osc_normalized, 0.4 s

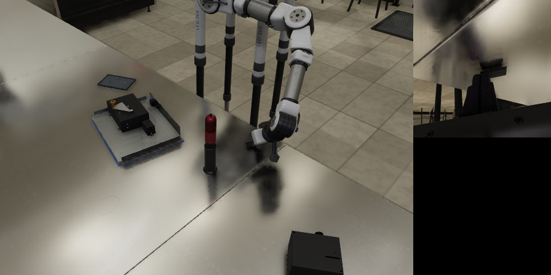R 489 354 26, -36 -49 -79, 80 -60 0, 1. Base. Camera 1393 739 856, -64 -43 -64, -56 83 0

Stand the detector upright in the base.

[-0.001, 0.001, 0.065, 0.000, 0.000, 0.000, 1.00, 0.000, 0.000, 0.000]
